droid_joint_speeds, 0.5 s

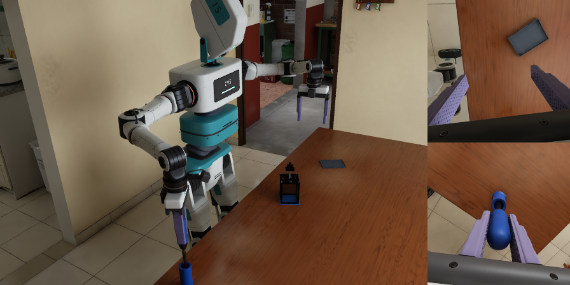R joints 103 81 -105 61 -86 89 -49, 397 -662 966, 1 1 -100, 49 -87 -1, 31. L joints 71 64 -60 113 88 -106 -36, 410 318 999, 0 0 -100, 99 14 0, 110. Torso joints 393. Base. Camera 1050 -1384 1700, -53 74 -41, 82 56 -5

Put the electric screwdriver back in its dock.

[-0.26, -0.02, -0.06, -0.02, 0.13, -0.30, -0.01, 0.83, 0.00, 0.00, 0.00, 0.00, 0.00, 0.00, 0.00, 0.14, 0.000, 0.000, 0.000, 0.000]
